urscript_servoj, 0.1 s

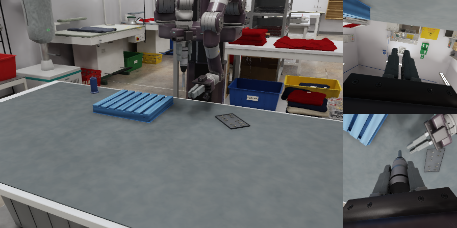R joints -33 43 13 78 0 46 -17, 463 76 282, 0 0 -100, -77 64 0, 33. L joints -9 69 61 74 -4 -103 -5, 434 110 111, 95 -24 -21, 25 97 5, 12. Torso joints 828. Base. Camera 1628 515 532, -85 -36 -38, -39 92 0
servoj([-0.5814, 0.7472, 0.2277, 1.3594, -0.0021, 0.8007, -0.2989]) # right
rq_move(165) # right
servoj([-0.1640, 1.2099, 1.0693, 1.2993, -0.0766, -1.7977, -0.0892]) # left
rq_move(223) # left
set_torso([0.828])
set_base([0.000, 0.000, 0.0000])

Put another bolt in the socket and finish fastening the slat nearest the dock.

servoj([-0.5117, 0.6933, 0.2455, 1.4151, -0.0012, 0.7911, -0.4913]) # right
rq_move(255) # right
servoj([-0.1160, 1.1311, 1.0592, 1.3842, -0.0821, -1.6718, -0.2014]) # left
